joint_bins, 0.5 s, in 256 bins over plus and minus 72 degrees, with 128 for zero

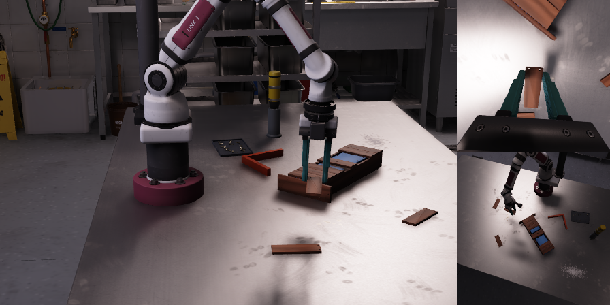R joints 25 30 112 -10 46 64, 331 -151 89, -3 3 -100, 98 -21 -3, 32. Camera 49 -1636 621, 6 95 -30, 100 -6 -1

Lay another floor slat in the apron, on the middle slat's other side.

99 134 115 126 137 107 94
